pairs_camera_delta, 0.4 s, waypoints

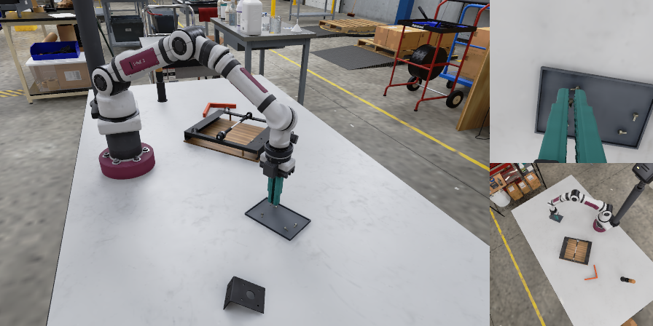R 78 98 886, -2 82 57, 79 36 -49, 6. Camera 575, 1 -86 -52

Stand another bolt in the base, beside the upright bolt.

position x=-13 y=-81 z=+81 rotation rx=+21.4 ry=-16.9 rz=-8.9 grip=-1
